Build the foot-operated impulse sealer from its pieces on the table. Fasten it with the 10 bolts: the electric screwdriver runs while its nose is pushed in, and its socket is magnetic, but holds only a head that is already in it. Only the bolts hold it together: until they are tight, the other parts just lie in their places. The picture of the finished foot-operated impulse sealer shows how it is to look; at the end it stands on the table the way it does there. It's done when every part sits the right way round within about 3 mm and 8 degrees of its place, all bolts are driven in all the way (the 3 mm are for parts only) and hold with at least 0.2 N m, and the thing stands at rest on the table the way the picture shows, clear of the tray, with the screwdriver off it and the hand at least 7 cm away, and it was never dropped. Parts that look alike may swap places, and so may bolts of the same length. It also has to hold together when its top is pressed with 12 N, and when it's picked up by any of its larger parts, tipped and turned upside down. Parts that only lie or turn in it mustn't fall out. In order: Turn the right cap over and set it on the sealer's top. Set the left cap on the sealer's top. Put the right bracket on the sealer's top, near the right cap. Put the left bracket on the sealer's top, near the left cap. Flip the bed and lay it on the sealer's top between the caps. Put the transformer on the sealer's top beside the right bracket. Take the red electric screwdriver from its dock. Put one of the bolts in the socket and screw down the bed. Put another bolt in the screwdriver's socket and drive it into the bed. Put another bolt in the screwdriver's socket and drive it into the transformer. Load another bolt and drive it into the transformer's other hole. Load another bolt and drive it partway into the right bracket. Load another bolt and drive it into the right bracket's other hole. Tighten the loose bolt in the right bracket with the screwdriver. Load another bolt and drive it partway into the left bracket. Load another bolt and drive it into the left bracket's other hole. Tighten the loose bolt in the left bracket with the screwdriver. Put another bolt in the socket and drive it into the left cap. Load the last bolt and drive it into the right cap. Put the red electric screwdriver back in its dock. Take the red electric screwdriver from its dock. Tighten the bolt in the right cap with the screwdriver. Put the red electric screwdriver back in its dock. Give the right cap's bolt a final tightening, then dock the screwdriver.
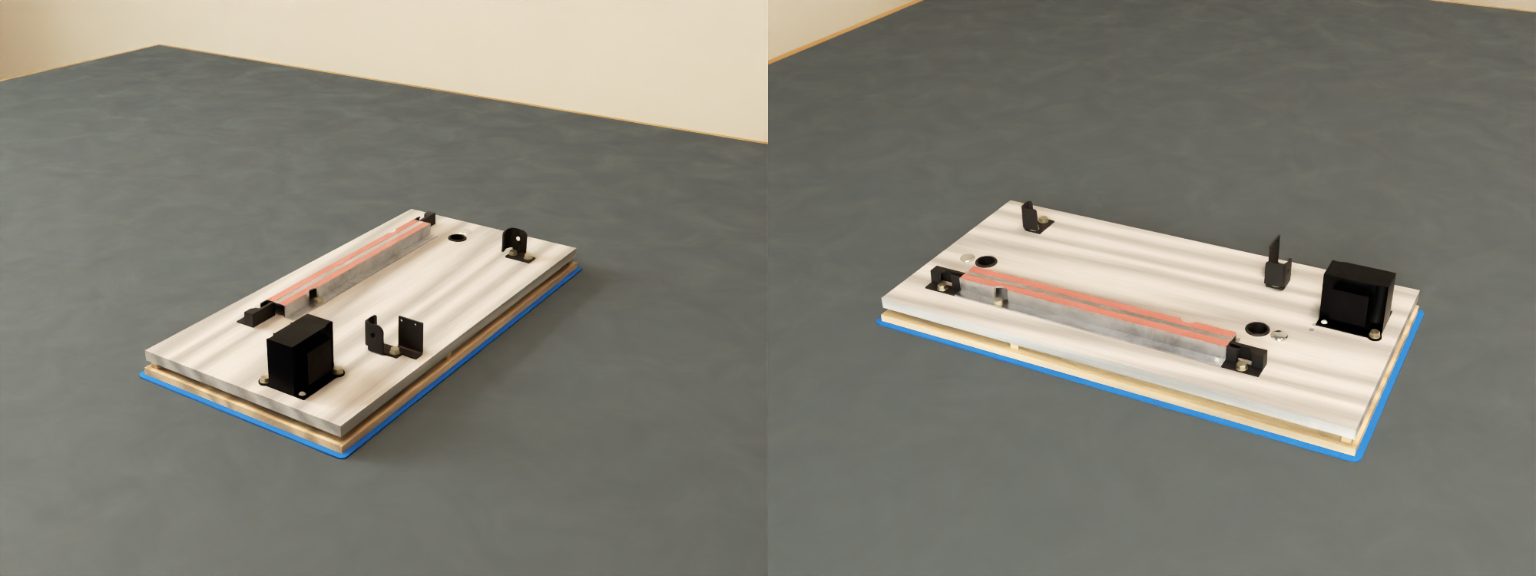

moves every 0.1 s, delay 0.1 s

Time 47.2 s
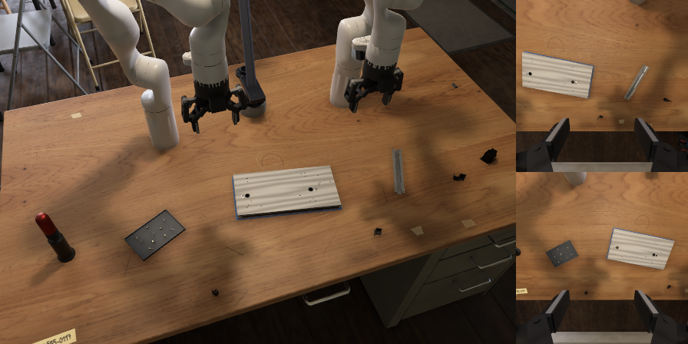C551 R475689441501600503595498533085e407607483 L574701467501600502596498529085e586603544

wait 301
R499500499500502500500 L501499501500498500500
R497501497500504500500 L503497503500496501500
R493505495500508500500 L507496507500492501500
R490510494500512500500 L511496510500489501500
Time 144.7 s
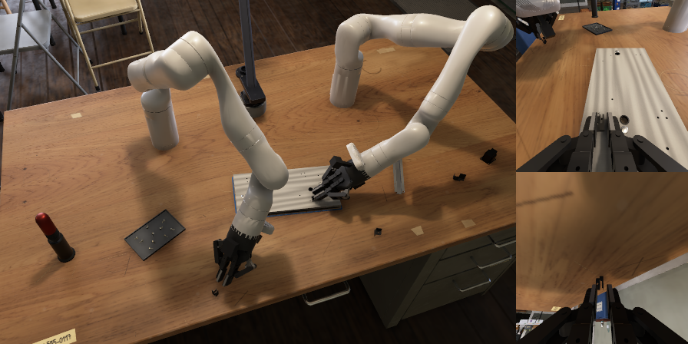C551 R477768380465581453579500439014e463642442 L543771451420559486485503599014e645660497

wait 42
R499501499 L501499500
R499503499 L503498500
R497505498 L505496500
R496507497501499500500 L507494501
R495509495 L509492502
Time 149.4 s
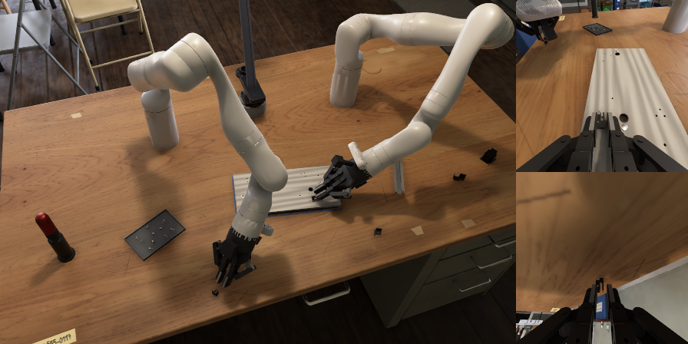C551 R476769380465581453580500439014e463643442 L544770452420559486485503599014e645659498

R495509495 L510491503
R496508495 L508491503
R497506495 L507493502
R498504498 L505496501
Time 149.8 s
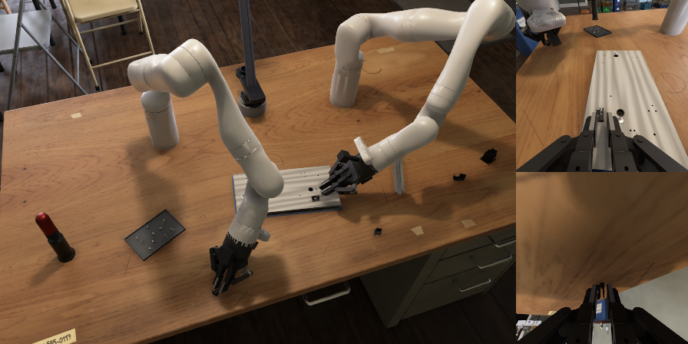C551 R474773378465581454580500440014e462645440 L548766453420559486485503599014e646655502

R500501499
hold
R500500500
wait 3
R500500500500500500486
hold
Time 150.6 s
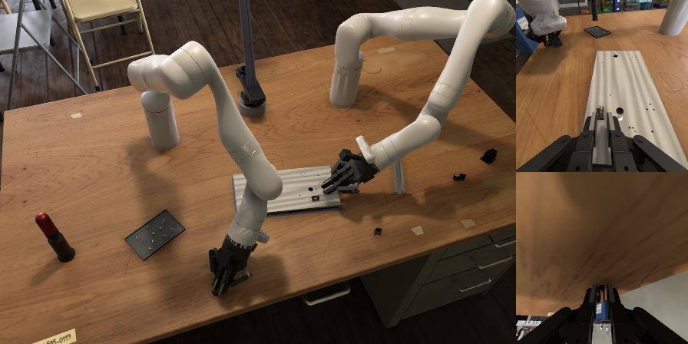C551 R474773377465581454580500440014e462646439 L549765453420559486485503599014e646654503

hold
hold
hold
hold
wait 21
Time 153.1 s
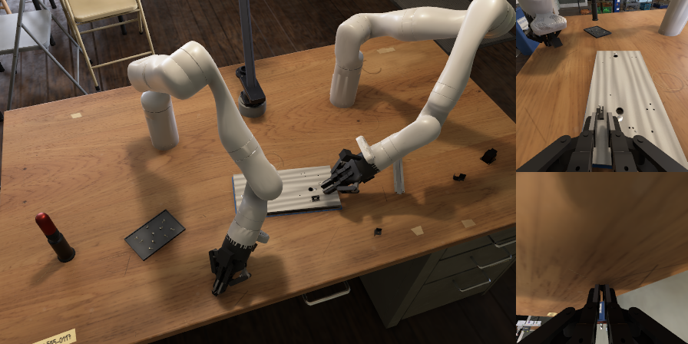C551 R474774377465581454580500440006e462646439 L549765453420559486485503599014e646654503

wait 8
L502498500500500499500
R500498500 L506495501500501498500
R500495500499501499500 L514491503499502496500
R500491501498503498500 L524488505499503493500
R500490501498505497500 L534486506498503491500
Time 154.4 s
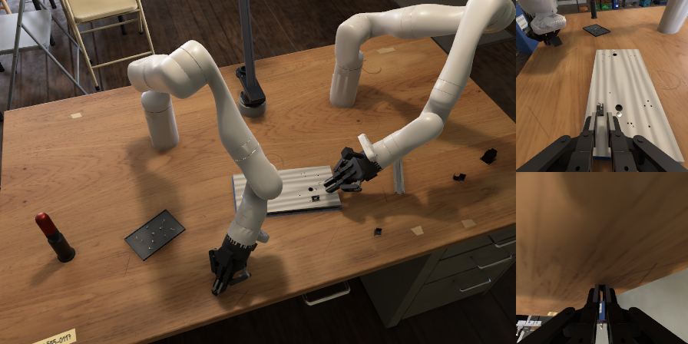C551 R474773377465581453580499440006e462645439 L552763453422561487486504599014e644650505

R501488502497508495500 L542486508498504489500
R501487502495511494500 L548488510498505488495
R501487504494514492500 L552490509498506487500e482471519
R501490506493515492500 L553495508498506487500
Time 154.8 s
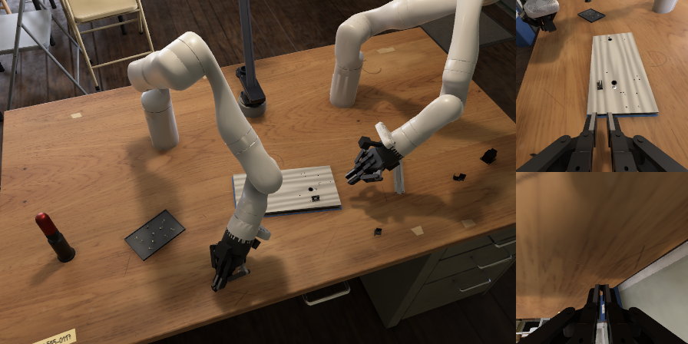C551 R474767378465581453572491431006e461642442 L570758456432572488493510599014e639636514

R502489506493515492500 L552497508499506487500
R502490507493515491500 L552500510499506487500
R502490508493515491500 L552501511499507487500
R503490509493514491500 L552502512500507486500
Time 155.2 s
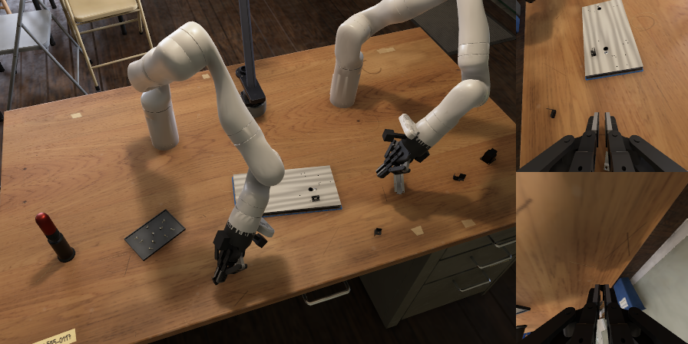C551 R474763380465581452553475419006e462638446 L593756460445583491503513599008e634628521

R503492511494514492500 L552503511500507487500
R502492510493515492500 L554504510500507487500
R502493510493515491500 L554505510501506487500
R501495511493515491500 L552505509501507487500e495497499
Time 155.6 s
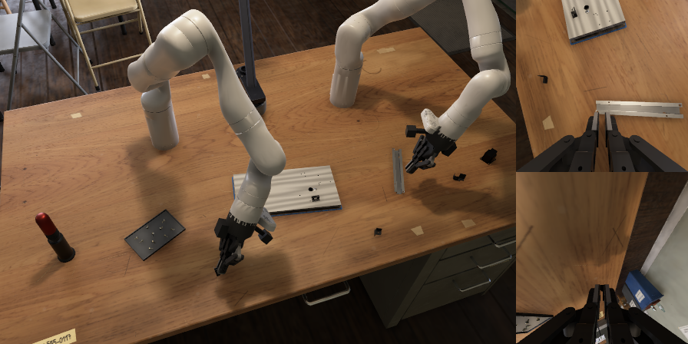C551 R476759385465580451530460413006e463634450 L617757464461592494516512598008e633626524

R503495511493515491500 L553507510501507487500
R504495512494515492500 L551509511501507487500
R502495512494515492500 L550511511501507487500
R504495512493514491500 L547512509501507488500
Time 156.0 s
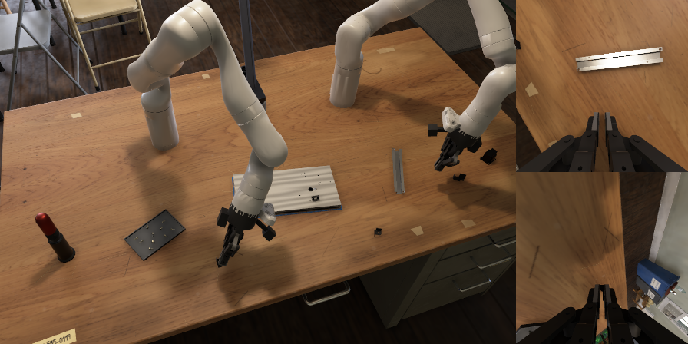C551 R476757389464580451504449414006e465632455 L640759468478598498527508596008e633626524

R503497512493514492500 L541513508502506489500
R503498512493515492500 L533514506502505491500
R503497512493515491500 L523514503501504493500
R504497513493515491500e502496509 L515512502501503495500
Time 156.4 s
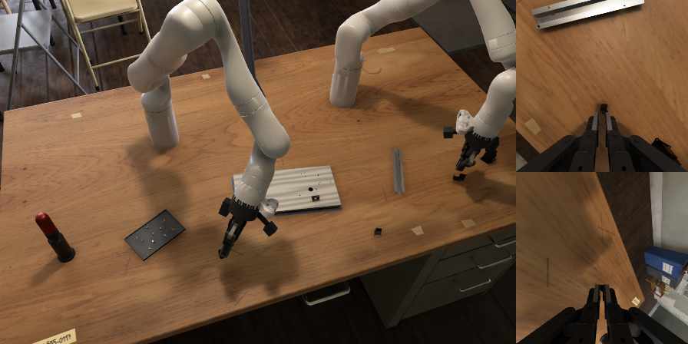C551 R477755394464579451479441422006e467629460 L659764471493600501536501593008e635628523

R503497512493515492500 L508509501501502496500
R503498513493515492500 L504505500
R503498513493515492500
R503498513494514491500
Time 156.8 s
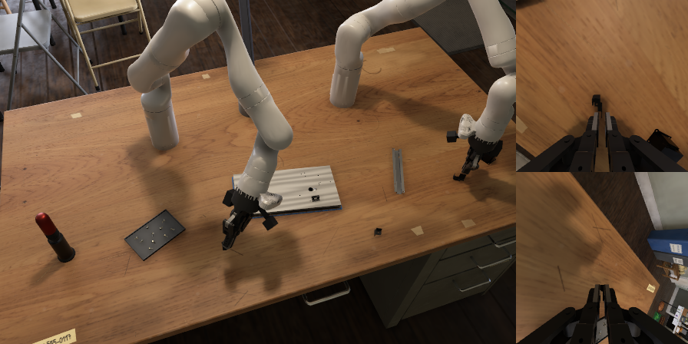C551 R479754400463578450455438436006e469628464 L663768472498600502539499592008e635630520

R503498512493514491500 L500500500
R503498512493515491500
R503500513494515492500
R503499512493515492500
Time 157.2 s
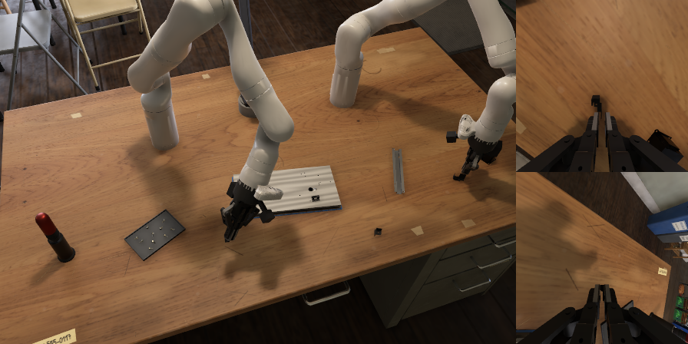C551 R480753406462578450434440455006e471626469 L663768472499600502539498592008e635630520

R503499513493515492500
R504499513493515492500
R503499512493515492500
R503500513494515492500
